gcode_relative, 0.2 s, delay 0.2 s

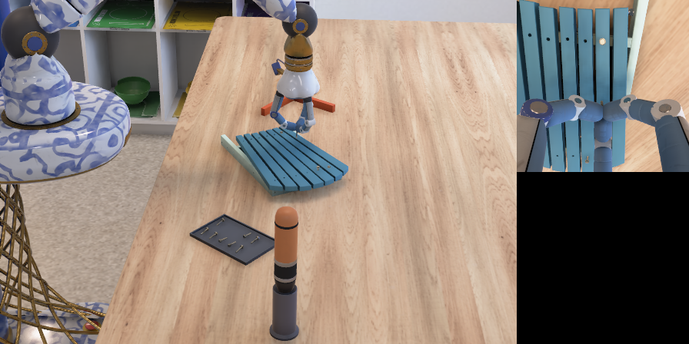R 581 144 69, 0 0 -100, 100 8 0, 0, tips 0 -8 132, 7 4 133, -7 4 132. Base. Camera 632 -1567 903, -7 87 -48, 100 8 0

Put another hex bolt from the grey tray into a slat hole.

G91 G1 X-14.3 Y10.7 Z-1.4 A0.0 B-0.3 C-0.9 S0.0
